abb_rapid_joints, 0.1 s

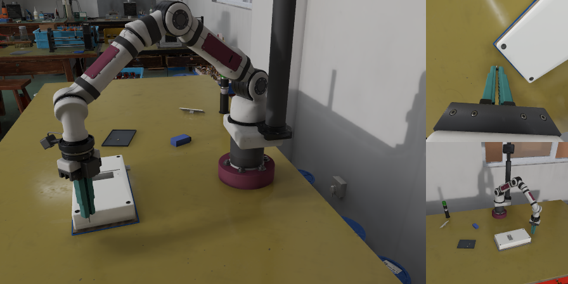R joints -25 48 81 -16 60 -129, 436 204 838, 0 1 -100, -68 -73 -1, 5. Camera 314 918 1303, -20 -89 -41, -97 22 0
MoveAbsJ [-24.9,47.6,80.6,-15.8,60.4,-128.7], vmax, fine, tool0;
g_MoveTo 5.2;

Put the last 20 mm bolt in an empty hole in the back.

MoveAbsJ [-21.0,47.3,77.2,-17.4,65.2,-133.9], vmax, fine, tool0;
g_MoveTo 0.0;
